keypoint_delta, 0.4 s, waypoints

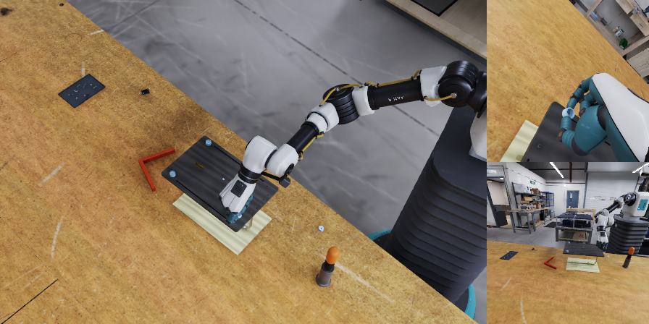R 58 1496 870, 0 100 1, -62 1 -79, 5, tips 17 33 106, 18 60 108, 6 45 62, -10 43 56, -22 41 51. Base. Camera 1703, 4 81 58, 100 -5 0

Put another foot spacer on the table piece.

R483520502496500491500500501t501503499i502495497m500500500r500500500l501499501 B500500500
